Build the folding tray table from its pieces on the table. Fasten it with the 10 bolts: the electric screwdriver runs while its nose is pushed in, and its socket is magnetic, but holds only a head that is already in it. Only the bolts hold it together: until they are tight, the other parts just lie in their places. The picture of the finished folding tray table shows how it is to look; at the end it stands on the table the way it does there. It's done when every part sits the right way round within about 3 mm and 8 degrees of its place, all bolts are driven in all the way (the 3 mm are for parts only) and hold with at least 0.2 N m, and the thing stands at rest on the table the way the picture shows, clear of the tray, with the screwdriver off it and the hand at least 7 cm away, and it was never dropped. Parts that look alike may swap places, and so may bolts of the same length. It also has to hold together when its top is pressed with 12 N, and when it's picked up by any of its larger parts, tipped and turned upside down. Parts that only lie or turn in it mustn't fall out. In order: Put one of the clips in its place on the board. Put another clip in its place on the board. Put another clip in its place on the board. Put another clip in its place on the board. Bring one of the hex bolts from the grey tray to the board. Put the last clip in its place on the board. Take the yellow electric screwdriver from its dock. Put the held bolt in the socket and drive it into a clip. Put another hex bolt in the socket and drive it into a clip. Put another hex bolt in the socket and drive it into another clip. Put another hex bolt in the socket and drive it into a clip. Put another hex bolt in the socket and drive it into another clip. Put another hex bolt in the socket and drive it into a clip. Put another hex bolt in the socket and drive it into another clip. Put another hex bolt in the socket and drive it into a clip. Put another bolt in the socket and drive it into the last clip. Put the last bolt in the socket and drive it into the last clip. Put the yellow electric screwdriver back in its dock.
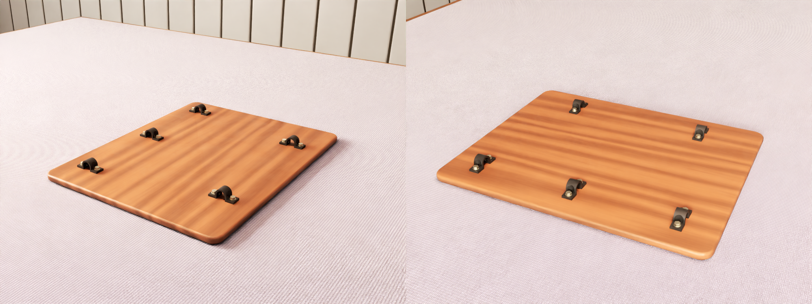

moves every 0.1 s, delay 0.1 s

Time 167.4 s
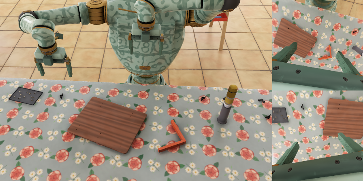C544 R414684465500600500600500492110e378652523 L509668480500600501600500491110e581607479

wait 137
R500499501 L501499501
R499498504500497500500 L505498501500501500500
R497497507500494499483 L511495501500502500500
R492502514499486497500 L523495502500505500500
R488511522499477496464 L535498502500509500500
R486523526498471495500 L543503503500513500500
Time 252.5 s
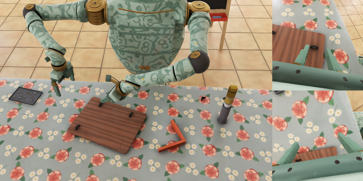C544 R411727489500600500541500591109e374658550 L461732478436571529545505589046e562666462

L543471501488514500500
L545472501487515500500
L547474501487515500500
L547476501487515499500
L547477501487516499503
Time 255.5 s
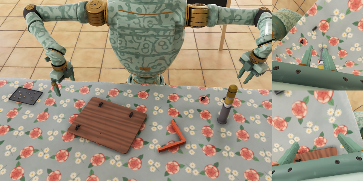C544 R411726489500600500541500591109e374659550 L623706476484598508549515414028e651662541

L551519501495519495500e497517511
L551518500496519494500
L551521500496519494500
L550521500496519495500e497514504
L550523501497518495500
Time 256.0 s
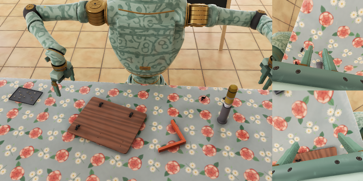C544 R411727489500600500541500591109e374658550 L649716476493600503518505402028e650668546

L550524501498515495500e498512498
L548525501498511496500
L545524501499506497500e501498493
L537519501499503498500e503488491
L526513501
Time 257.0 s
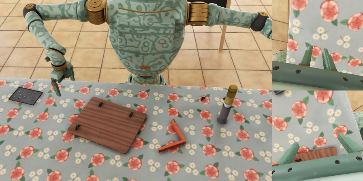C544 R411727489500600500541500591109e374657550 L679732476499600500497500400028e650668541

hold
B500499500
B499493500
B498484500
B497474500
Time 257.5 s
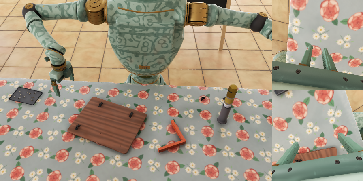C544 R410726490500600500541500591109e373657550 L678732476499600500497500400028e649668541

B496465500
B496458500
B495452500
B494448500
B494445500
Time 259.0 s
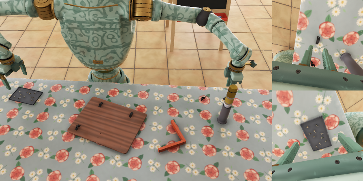C544 R347727502501600500541500591109e309657562 L615731488500600500497500400028e586668554

hold
hold
hold
hold
hold
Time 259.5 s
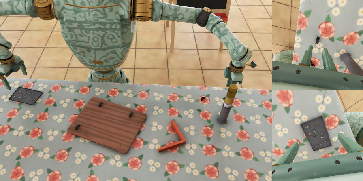C544 R347727502500600500541500591109e309657562 L615731488500600500497500400028e585668554

hold
hold
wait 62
R500499500500498500500 L500500500500499500500
R499498499500493500500 L500499500500496500500
R499498498500488500500 L500500501500490500500e501494500
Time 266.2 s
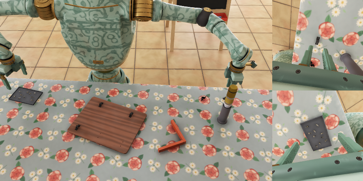C544 R347727502500600500539500592109e309657562 L615732488500600500498500400028e586668554

R498498497500482500500 L500501501500480500500
R498499496500480500500 L500503501500471500500
R498501496500484500500 L500504500500464500500
R498502498500490500500 L501504500500460500500
R499501499 L500504500500459500500
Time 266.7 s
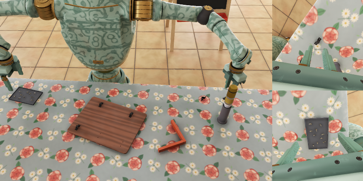C544 R346726500500600500510500599109e309658561 L615733488500600501546501411028e586665553

L500505500500459500500
L500505500500459500500
L500505501500458500500
L500504501500458500500
L500504500500459500500
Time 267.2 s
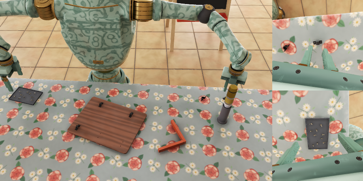C544 R346727500500600500508500600109e309658561 L615736488500600501595501468028e586663552

L500505500500459500500e500501499
L500505500500458500500
L500504501500458500500
L500504500500459500500
L500505500500459500500
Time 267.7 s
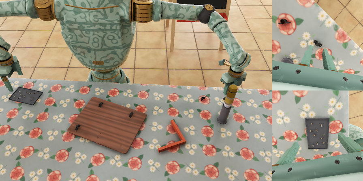C544 R346726500500600500509500600109e309658561 L616738488500600501590500544028e586662551

L500505500500458500500
L500504500499458500500
L500504501500460500500
L500505501500462500500
L500505500500468500500
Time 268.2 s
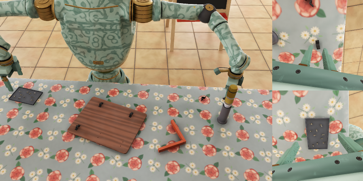C544 R346727500500600500509500600109e309658561 L615741488499600501541500591028e586661549

L500505500500477500500
L500505500500486500500
L500504500
L500503501500498500500
L500501501
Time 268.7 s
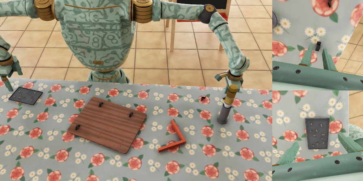C544 R346727500500600500509500600109e309658561 L616744488499600501505499600028e586660548

hold
hold
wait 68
R500500501500500500475
R503499499500501500500 L500501500
R508498497500502500460 L500503501
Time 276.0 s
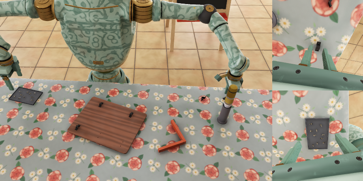C544 R346727500500600500509500600085e309658561 L616744488499600501504499600028e586660548

R518502494500505500460 L500506501
R529510491500508500460 L500508501
R533521489500509500464 L500509500
R531531489499509500500e508513465 L500508500500500500494
R523535493499507500500 L499505500
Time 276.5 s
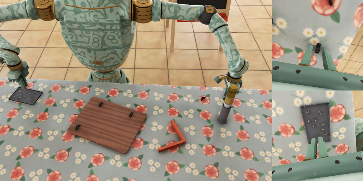C544 R359733495500600500521500598007e311662550 L616748488499600501504499600028e586660546

R513532497500505500500 L500502501499500500487
R506525499
R502515499 L500500500500500500497
R500507500
hold
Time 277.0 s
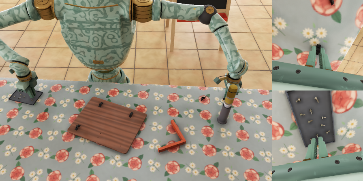C544 R364746493500600501527499596007e314668540 L616749488499600500504500600011e586659545

hold
L500500501500500500495
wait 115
R500502501 L500496500
R500504501 L499490500
R500505501 L492482500500501500500
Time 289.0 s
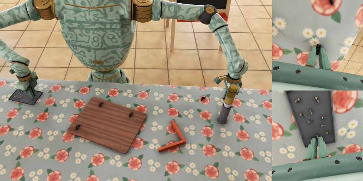C544 R364747494500600500527500596007e314668540 L616749489499600500504500600011e586659545

R500505500 L485475500500503500500
R500504500 L473473500500507500500e500502523
R500503500 L462475500500512500500
L455479499500515500500
L451483499501517501500
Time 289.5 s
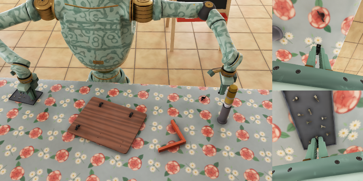C544 R364749494500600500527500596007e314670540 L605737488500600500514500599011e586660555

L449487498501518501500e500501505
L449489496501519501500
L448490494500519501500
R500500500 L447492493500518501500
L447493492501518501500
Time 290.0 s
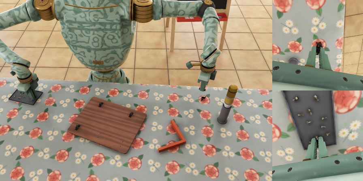C544 R364749494500600500527500596007e314670540 L578729487500600500546500589011e586659557

L447494491501519501500
L448495489500519501500
L448495487500518501500
L449496486500518501500
L450496485500518501500e492496457
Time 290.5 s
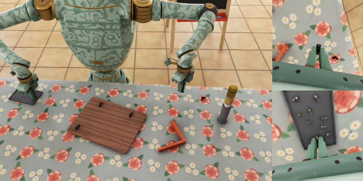C544 R364749494500600500527500596007e314670540 L551726482500600501573499569011e586658543

L451496483500518501500
L451497482500518501500e485494452
L452499480499518501500
L452499478499518501500
L453501478500518501500e473497452
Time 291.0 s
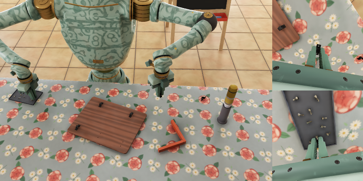C544 R364749493500600500527500596007e314669540 L524725472500600500591500541011e579656518

L454501477499518500500
L454501475499518500500
L454501474499518501500
L455502474499518501500
L455503474499518501500
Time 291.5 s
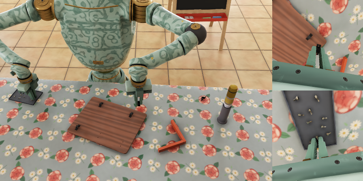C544 R364749493500600500527500596007e314670540 L499726460500600501600500508011e561655494

L455504473499518501500
L455506472499518501500
L457508471499518500500
L458510470499517500500
L460512471499514501500
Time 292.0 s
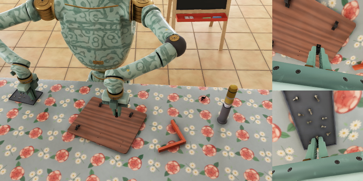C544 R364749493500600500527500596007e314670540 L475729445499600501597501474011e537659479

L462515473498510501500
L470519477498505500500
L479522483499502500500
L489518490
L497512496499500501500
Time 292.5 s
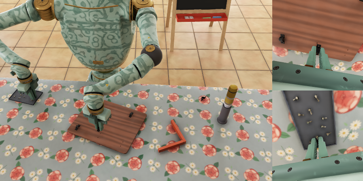C544 R364749493500600500527500596007e314670540 L456738433499600501591501459011e514668474

L501506499
hold
hold
L501500500
hold
hold
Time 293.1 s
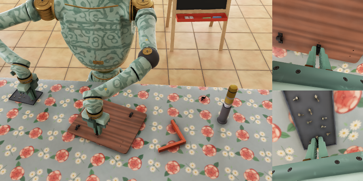C544 R364749493500600500527500596007e314670540 L455741431498600500591502459011e512670475

hold
hold
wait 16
R500500501500500500493 L500501501
L500505501
R500500501 L501509500
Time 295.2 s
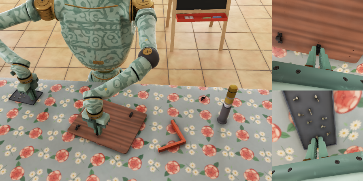C544 R364749493500600500527500596002e314670540 L456741431498600500591502459011e512670475

L501510500
L500509500
L500507501
L500504501
L501502500
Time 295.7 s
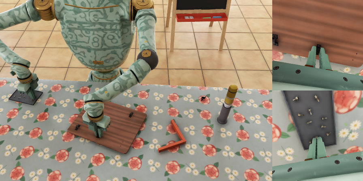C544 R364749494500600500527500596001e314670540 L456746431498600500591502459011e511673475

hold
hold
hold
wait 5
L500500500500500500515
L500500500500500500509
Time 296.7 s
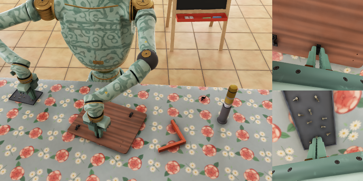C544 R364749494500600500527500596001e314670540 L456747431498600500591502459013e511673475

L500500501
hold
hold
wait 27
L500497500
L500492500
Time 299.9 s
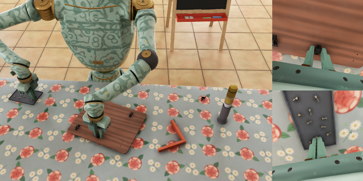C544 R364749494500600500527500596001e314670540 L456747431498600500591502459020e511673475

L504485502
L510477505499498499500
L520474509499495499500
L531475514499492499500
L541480519499489499504
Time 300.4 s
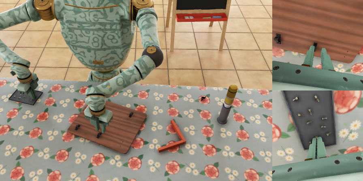C544 R364749494500600500527500596001e314670540 L459739433499600499592500461020e518668475

L546485522499488498500
L548488523498487498514
L549490524498487498500
L549493524498487498514
L548495523498486498500e540489525
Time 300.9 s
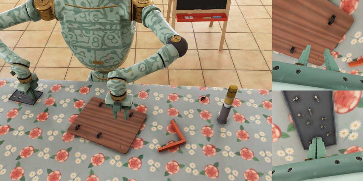C544 R364749494500600500527500596001e314670540 L484730444502600494599497483038e544660482

L548496522498486498500
L549497522498487498500
L549497522498487498500
L549498523498487499500
L549498524497487499500
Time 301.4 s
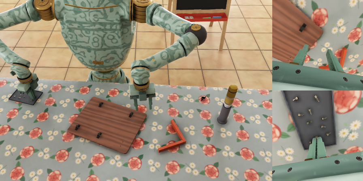C544 R364749494500600500527500596001e314670540 L510728455507599490599494508052e565656498

L549499524497486499500
L549500523497486498500
L549501523497487499500
L549502523497487499500
L549503522497487499500
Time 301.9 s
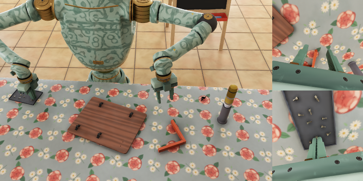C544 R364749494500600500527500596001e314670540 L536728468511598486595494532052e581657524

L548504522496487499500
L548504522496487499500
L547505522496488499500
L547507523496488500500
L546511522496489500500e497503541
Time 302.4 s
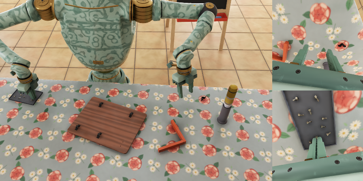C544 R364749494500600500527500596001e314670540 L562730479515597483584496554052e586658551

Re500498500 L544516521497491500500
L536521517498494499500e497504523
L526524513499497499500
L515522508
L507515504500499500500
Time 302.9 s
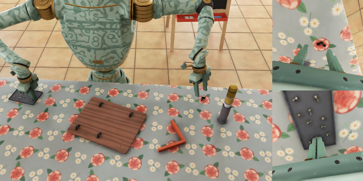C544 R364749494500600500527500596001e314669540 L582740489518596480576500565052e585659566

L502507501
L500502500
hold
hold
hold
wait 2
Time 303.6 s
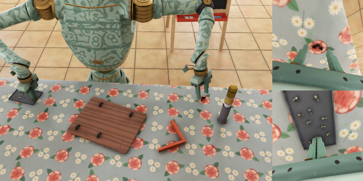C544 R364749494500600500527500596001e314669540 L584744490518596480575499566052e585659565

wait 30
L500501501
L501503500500501500500
L501505500
L500507501500501500500
L500508501
L500508500
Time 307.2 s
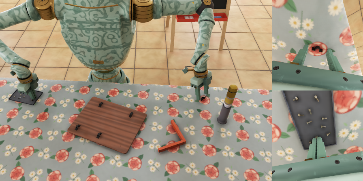C544 R364749494500600500527500596001e314669540 L584746490518596480576500565052e585659564

L500506500500500500496
hold
hold
L500500500500500500489
hold
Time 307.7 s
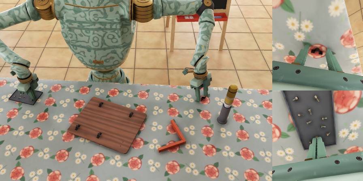C544 R364749494500600500527500596001e314669540 L585749490518596480576499565037e586659563

hold
L500500501500500500494
hold
hold
hold
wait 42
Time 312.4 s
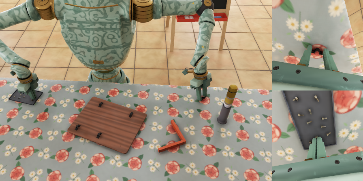C544 R364749494500600500527500596001e314669540 L585749490518596480576499565032e586659563

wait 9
L500497500
L500493500
L497486498500502499500
L492478495500505498500e499501505
L485473489501510495500
L476474482503518491500
